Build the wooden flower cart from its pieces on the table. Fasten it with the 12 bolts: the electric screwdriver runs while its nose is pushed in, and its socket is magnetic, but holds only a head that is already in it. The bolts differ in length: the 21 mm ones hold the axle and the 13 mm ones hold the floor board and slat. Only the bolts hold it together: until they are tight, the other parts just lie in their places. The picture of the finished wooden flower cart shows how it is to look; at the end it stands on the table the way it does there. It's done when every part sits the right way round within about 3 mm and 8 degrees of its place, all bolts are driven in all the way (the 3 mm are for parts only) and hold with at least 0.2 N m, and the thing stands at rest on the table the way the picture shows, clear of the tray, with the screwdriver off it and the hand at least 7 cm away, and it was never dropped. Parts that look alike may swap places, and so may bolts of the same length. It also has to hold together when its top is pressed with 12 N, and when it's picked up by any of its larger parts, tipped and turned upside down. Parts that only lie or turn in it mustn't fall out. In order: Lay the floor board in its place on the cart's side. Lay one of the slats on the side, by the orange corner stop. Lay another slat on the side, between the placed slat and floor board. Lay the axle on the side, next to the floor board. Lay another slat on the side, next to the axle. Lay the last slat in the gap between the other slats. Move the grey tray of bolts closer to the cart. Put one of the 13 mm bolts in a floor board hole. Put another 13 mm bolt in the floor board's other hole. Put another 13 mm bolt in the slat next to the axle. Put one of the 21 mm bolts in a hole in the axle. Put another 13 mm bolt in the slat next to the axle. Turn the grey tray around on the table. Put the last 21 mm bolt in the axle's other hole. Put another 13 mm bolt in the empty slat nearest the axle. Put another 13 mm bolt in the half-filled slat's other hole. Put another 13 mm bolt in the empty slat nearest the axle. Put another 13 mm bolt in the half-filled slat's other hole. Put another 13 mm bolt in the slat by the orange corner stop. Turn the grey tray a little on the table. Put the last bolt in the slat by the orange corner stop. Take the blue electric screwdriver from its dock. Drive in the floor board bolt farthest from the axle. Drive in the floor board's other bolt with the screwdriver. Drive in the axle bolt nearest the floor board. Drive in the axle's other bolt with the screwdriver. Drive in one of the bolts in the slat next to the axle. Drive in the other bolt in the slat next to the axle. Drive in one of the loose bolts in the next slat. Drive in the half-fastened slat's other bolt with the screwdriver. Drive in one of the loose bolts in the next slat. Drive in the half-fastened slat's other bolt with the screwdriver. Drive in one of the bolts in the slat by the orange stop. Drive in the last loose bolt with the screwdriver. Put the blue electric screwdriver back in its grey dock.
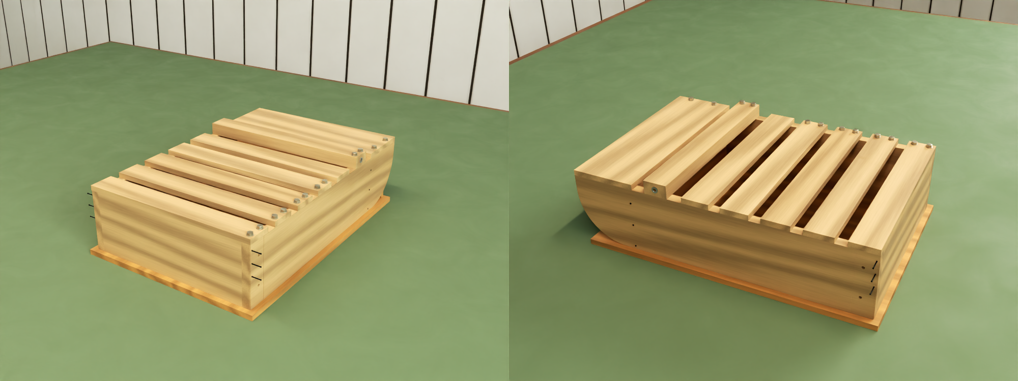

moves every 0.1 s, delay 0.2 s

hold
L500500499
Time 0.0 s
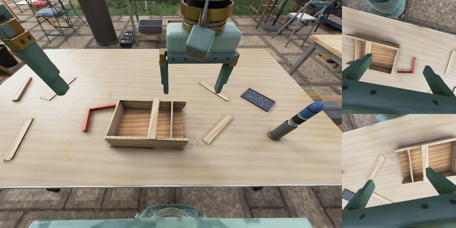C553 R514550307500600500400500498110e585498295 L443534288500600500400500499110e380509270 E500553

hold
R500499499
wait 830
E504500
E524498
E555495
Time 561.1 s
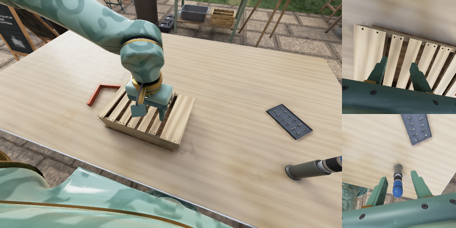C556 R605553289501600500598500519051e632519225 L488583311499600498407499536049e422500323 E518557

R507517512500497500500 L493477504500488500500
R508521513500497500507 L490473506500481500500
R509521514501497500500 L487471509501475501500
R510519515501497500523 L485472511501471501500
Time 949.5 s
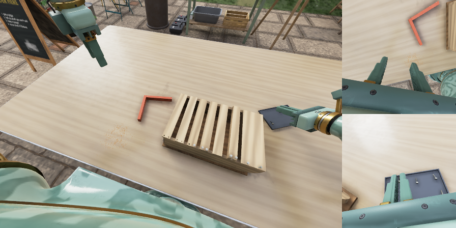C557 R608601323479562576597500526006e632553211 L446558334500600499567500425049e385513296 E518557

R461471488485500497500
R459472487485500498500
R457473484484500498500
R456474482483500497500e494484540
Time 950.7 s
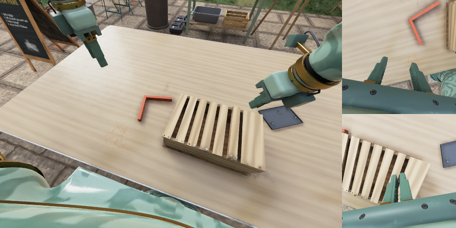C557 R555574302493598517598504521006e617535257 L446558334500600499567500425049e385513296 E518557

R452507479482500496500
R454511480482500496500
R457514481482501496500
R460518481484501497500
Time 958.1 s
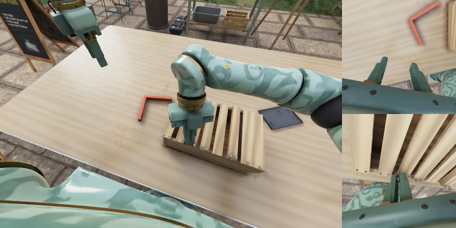C557 R514595284505592461598502518006e580547283 L446558334500600499567500425049e385513296 E518557

R501500499
hold
hold
hold
hold
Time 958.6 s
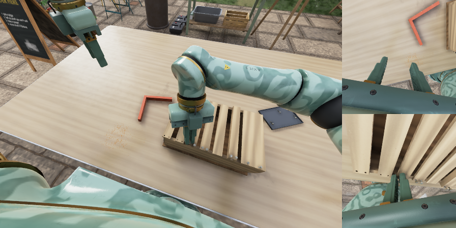C557 R514595284505592461598502518006e580547282 L446558334500600499567500425049e385513296 E518557

hold
hold
hold
hold
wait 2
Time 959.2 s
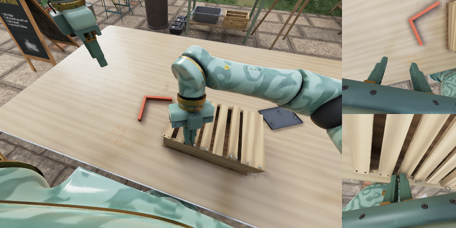C557 R514595284505592461598502518006e580547282 L446558334500600499567500425049e385513296 E518557

hold
hold
hold
hold
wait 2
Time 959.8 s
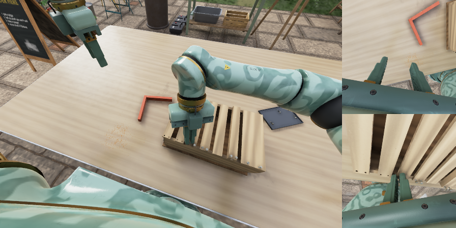C557 R514595284505592461598502518006e580547282 L446558334500600499567500425049e385513296 E518557

hold
hold
hold
hold
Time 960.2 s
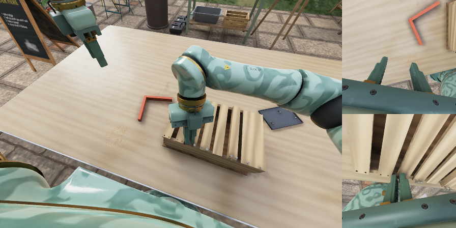C557 R514595284505592461598502518006e580547282 L446558334500600499567500425049e385513296 E518557

hold
hold
hold
hold
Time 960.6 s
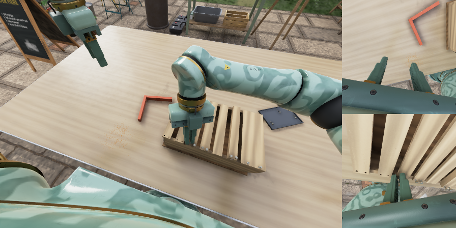C557 R514595284505592461598502518006e580547282 L446558334500600499567500425049e385513296 E518557

hold
hold
hold
hold
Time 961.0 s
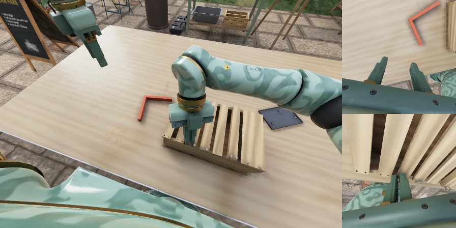C557 R514595284505592461598502518006e580547282 L446558334500600499567500425049e385513296 E518557

hold
hold
hold
hold
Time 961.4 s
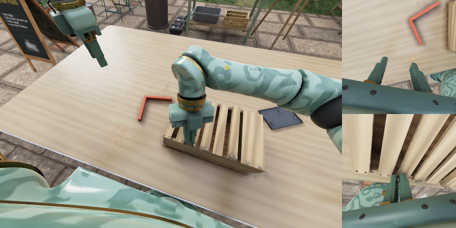C557 R514595284505592461598502518006e580547282 L446558334500600499567500425049e385513296 E518557

hold
hold
hold
hold
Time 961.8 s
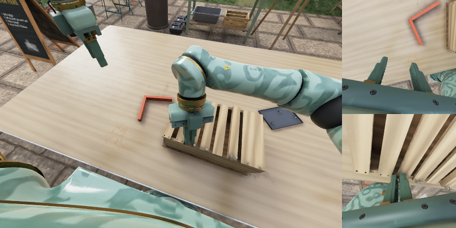C557 R514595284505592461598502518006e580547282 L446558334500600499567500425049e385513296 E518557

hold
hold
hold
hold
hold
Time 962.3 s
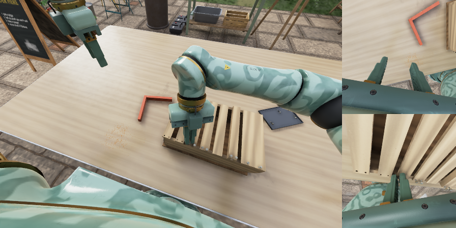C557 R514595284505592461598502518006e580547282 L446558334500600499567500425049e385513296 E518557

hold
hold
hold
hold
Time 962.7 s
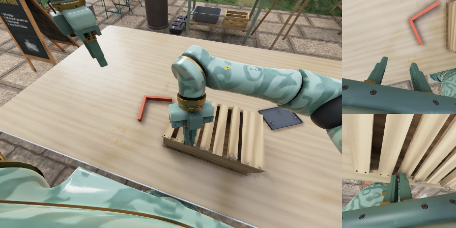C557 R514595284505592461598502518006e580547282 L446558334500600499567500425049e385513296 E518557

hold
hold
hold
hold
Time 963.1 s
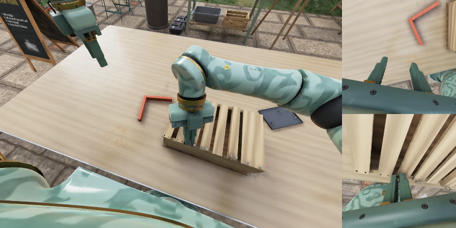C557 R514595284505592461598502518006e580547282 L446558334500600499567500425049e385513296 E518557

hold
hold
hold
hold
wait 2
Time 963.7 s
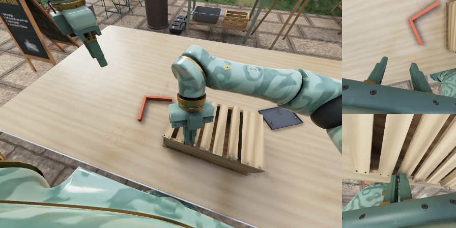C557 R514595284505592461598502518006e580547282 L446558334500600499567500425049e385513296 E518557

hold
hold
hold
hold
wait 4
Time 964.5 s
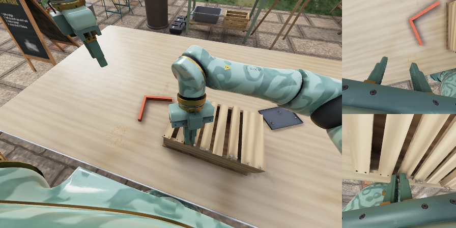C557 R514595284505592461598502518006e580547282 L446558334500600499567500425049e385513296 E518557

hold
hold
hold
hold
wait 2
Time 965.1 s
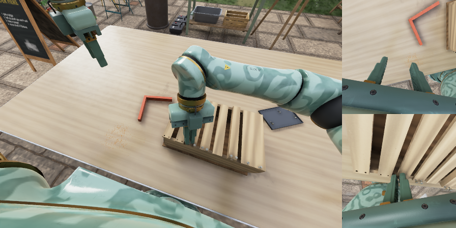C557 R514595284505592461598502518006e580547282 L446558334500600499567500425049e385513296 E518557

hold
hold
hold
hold
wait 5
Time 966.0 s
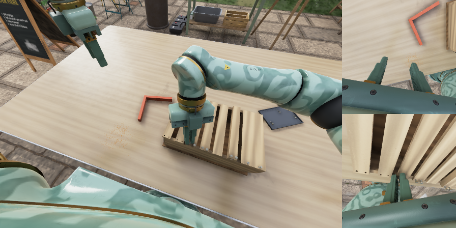C557 R514595284505592461598502518006e580547282 L446558334500600499567500425049e385513296 E518557

hold
R501500500500500499505
hold
hold
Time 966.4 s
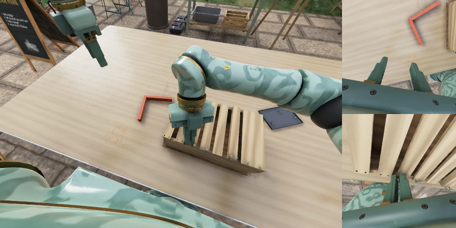C557 R514595284505592461598502518006e580547282 L446558334500600499567500425049e385513296 E518557

R500499499
hold
hold
hold
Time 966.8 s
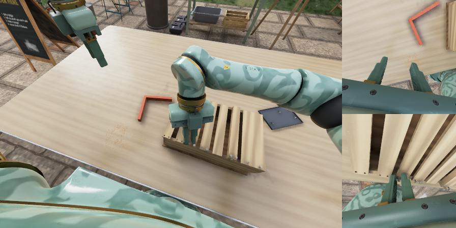C557 R514595284506592461598501518011e580547282 L446558334500600499567500425049e385513296 E518557

R500498499
R500495498
R500492499
R500489499
R501490500
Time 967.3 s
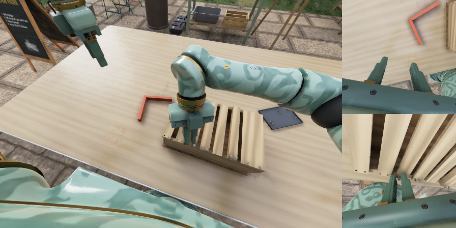C557 R514594284506592461598501518011e580546283 L446558334500600499567500425049e385513296 E518557

R504491502501500501500
R512490505504500501500
R520488508508500502500
R531487511512500503500e533491487
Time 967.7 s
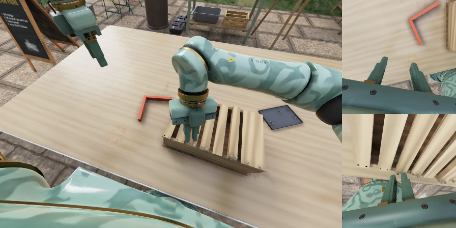C557 R515590285505592462598502518011e582543282 L446558334500600499567500425049e385513296 E518557

R540488514514499503500
R545491517516499504500
R546494519517500504500
R547498520517500504500
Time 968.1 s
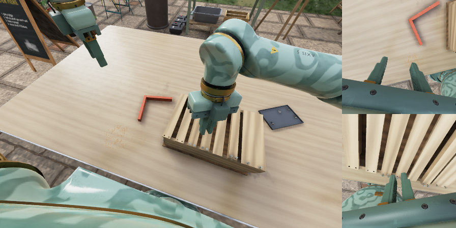C557 R530584290501598480598503519011e599538274 L446558334500600499567500425049e385513296 E518557

R547500520517499503500
R547500519518499503500
R547500518518500503500
R546501517518500503500
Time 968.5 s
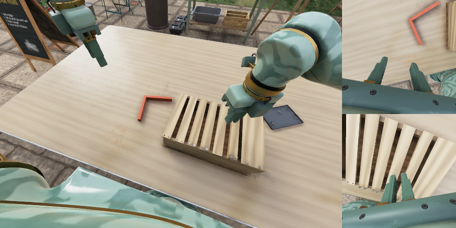C557 R550584299495600505598504521011e617539257 L446558334500600499567500425049e385513296 E518557

R545503518518499503500
R545506519518499504500
R545509519517500504500
R545511519517500503500
